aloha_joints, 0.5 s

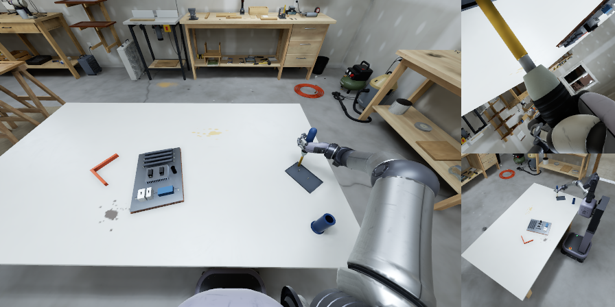R joints 104 40 3 56 -100 69 -47, 647 -335 905, 99 12 -9, -13 98 -16, 0, tips 14 55 98, 18 60 105, 4 32 102, -10 42 99. Torso joints 737. Base. Head 0 50. Camera 128 -2 1406, 65 0 -76, 0 -100 0
[1.810, 0.693, 0.051, 0.974, -1.739, 1.212, -0.828, 0.00, 0.014, 0.055, 0.098, 0.018, 0.060, 0.105, 0.004, 0.032, 0.102, -0.010, 0.042, 0.099, 0.737, 0.000, 0.000, 0.000, -0.001, 0.866]

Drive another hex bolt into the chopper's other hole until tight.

[1.748, 0.678, 0.073, 0.879, -1.725, 1.236, -0.793, 0.00, 0.015, 0.065, 0.092, 0.017, 0.054, 0.103, 0.004, 0.029, 0.100, -0.010, 0.045, 0.101, 0.737, 0.000, 0.000, 0.000, 0.000, 0.866]
